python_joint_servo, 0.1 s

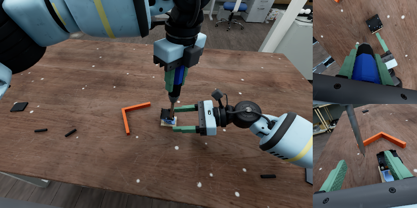R joints 84 41 -70 98 -52 40 -71, 506 -21 856, 1 96 -29, 100 -1 -1, 75. L joints 134 11 -86 83 -77 98 -60, 507 1 1013, 0 0 -100, 72 -69 0, 33. Torso joints 358. Base. Head 8 48. Camera 209 11 1257, 66 9 -74, 14 -99 0
right.servo_j([1.473, 0.712, -1.222, 1.705, -0.900, 0.692, -1.242])
right.gripper.move(0.075)
left.servo_j([2.346, 0.186, -1.499, 1.456, -1.348, 1.713, -1.044])
left.gripper.move(0.033)
torso.move(0.358)
base.move(0.000, 0.000, 0.000)
head.move(0.138, 0.839)

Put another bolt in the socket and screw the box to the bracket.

right.servo_j([1.517, 0.743, -1.258, 1.676, -0.895, 0.730, -1.248])
left.servo_j([2.346, 0.186, -1.499, 1.455, -1.348, 1.714, -1.045])
left.gripper.move(0.000)
torso.move(0.359)
